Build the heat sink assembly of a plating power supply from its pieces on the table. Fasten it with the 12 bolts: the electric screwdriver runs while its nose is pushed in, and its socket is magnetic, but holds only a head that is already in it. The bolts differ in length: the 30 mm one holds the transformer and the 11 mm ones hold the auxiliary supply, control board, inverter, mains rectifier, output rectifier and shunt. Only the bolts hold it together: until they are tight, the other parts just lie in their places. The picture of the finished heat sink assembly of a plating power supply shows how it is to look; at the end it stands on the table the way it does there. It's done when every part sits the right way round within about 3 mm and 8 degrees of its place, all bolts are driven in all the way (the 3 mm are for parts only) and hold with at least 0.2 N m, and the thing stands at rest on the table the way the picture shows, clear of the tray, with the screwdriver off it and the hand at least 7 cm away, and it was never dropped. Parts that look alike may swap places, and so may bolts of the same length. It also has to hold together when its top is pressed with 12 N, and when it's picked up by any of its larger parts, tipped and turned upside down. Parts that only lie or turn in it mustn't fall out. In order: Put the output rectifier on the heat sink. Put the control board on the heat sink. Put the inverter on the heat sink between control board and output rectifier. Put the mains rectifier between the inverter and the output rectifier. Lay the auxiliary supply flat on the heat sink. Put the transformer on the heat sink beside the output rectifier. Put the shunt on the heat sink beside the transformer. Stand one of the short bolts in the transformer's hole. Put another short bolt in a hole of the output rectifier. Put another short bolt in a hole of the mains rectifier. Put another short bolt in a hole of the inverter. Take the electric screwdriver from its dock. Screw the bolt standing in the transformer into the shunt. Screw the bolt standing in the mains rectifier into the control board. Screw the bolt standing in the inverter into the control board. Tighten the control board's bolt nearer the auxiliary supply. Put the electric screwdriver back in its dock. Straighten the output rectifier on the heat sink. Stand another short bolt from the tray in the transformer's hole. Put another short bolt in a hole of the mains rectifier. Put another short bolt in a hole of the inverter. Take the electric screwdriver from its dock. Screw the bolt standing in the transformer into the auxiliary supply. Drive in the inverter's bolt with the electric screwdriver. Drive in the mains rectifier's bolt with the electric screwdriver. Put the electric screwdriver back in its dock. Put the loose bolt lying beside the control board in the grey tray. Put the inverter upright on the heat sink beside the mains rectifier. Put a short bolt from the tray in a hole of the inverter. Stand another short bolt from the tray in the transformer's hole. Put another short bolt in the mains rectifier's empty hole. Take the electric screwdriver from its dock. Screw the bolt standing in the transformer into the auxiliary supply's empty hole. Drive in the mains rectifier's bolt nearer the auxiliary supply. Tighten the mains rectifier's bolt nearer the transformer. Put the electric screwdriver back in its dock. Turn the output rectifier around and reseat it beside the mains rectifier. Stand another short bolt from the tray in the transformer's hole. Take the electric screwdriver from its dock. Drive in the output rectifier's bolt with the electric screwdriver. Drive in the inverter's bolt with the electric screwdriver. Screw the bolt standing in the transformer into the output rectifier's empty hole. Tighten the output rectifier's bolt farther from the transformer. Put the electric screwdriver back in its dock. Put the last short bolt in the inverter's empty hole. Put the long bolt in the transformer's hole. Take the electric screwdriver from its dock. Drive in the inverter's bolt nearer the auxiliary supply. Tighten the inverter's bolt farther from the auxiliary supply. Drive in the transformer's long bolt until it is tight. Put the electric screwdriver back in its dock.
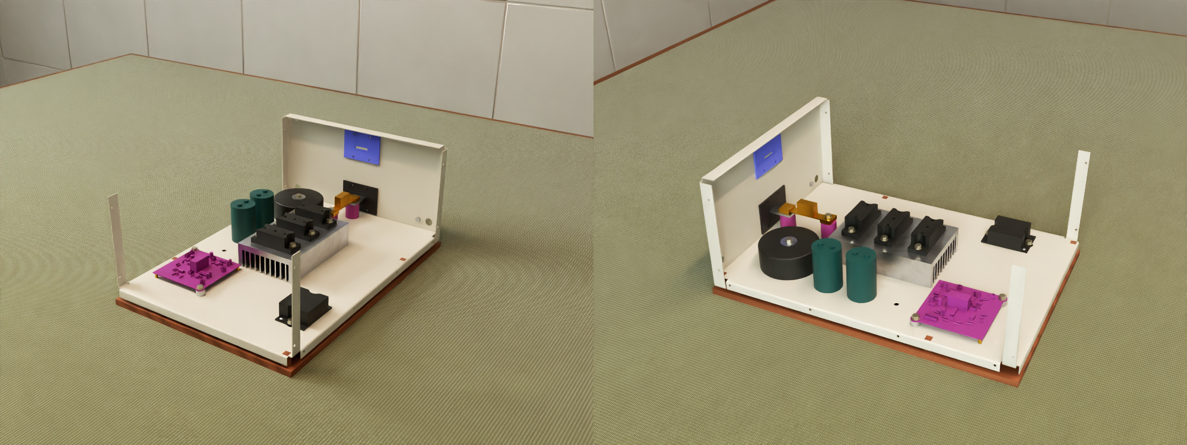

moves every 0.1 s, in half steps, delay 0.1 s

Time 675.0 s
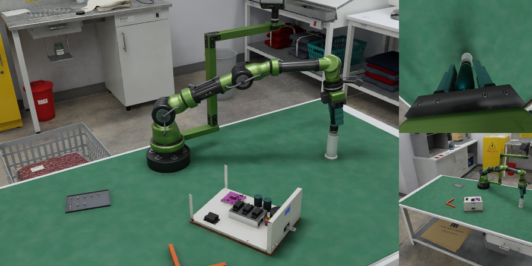C527 R621686632518598502511500401041e533638630

R500500500500500500466
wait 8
R501498498
R501492498
R499480498499500498500
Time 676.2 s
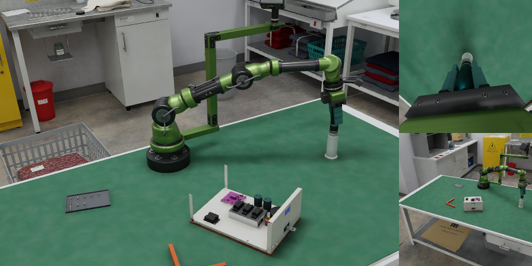C527 R621686632518598503511501401031e533638630

R496468499500500494500
R492458500500500492500
R487450500501500490500
R482440499502500486500
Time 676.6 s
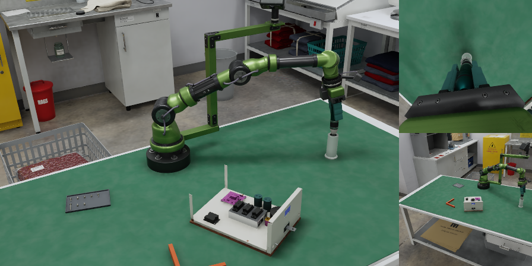C527 R620681631522598502511500401031e530632629

R475432499503500484500
R473432498503500484500
R474440496502500486500
R480456496501500490500
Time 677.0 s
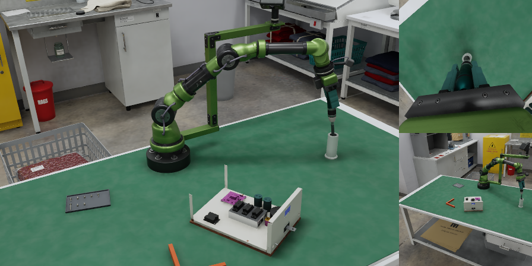C527 R616667631533594504511500401031e519617627

R488472498500500494500
R496486501
R498494499
hold
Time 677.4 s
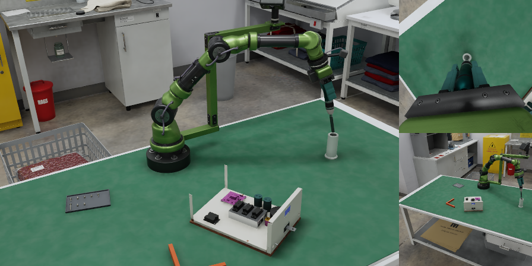C527 R613661631538593504511500401031e513612627

hold
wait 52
R494500492500502500500
R487500479500504500500
R476500461502506501500
